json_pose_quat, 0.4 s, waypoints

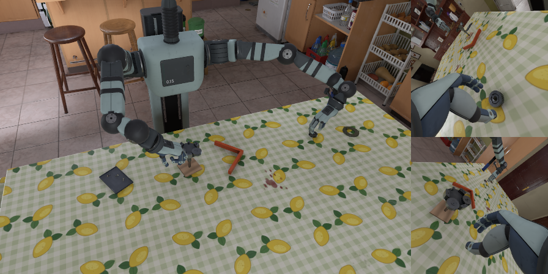R 549 -140 155, -1 0 -100, 3 100 0, 30, tips 12 18 105, 20 61 106, 5 61 105, -8 34 56. L 465 531 46, 0 0 -100, -23 97 0, 51, tips 13 -8 105, 20 -71 105, 5 -72 105, -8 -34 55. Base. Camera 1208 -268 882, -69 26 -68, 34 94 1
{"right": {"position": [0.549, -0.140, 0.155], "rotation": [0.004, -0.016, -1.000, 0.001], "gripper": 0.030, "thumb": [0.012, 0.018, 0.105], "index": [0.020, 0.061, 0.106], "middle": [0.005, 0.061, 0.105], "ring": [-0.008, 0.034, 0.056]}, "left": {"position": [0.465, 0.531, 0.046], "rotation": [0.000, -0.114, 0.994, -0.001], "gripper": 0.051, "thumb": [0.013, -0.008, 0.105], "index": [0.020, -0.071, 0.105], "middle": [0.005, -0.072, 0.105], "ring": [-0.008, -0.034, 0.055]}, "base": [0.000, 0.000, 0.000]}

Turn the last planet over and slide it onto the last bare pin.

{"right": {"position": [0.549, -0.139, 0.155], "rotation": [0.004, -0.016, -1.000, 0.000], "thumb": [0.012, 0.018, 0.104], "middle": [0.005, 0.060, 0.106]}, "left": {"position": [0.458, 0.531, 0.011], "rotation": [0.000, -0.114, 0.994, -0.002], "middle": [0.005, -0.071, 0.105]}}
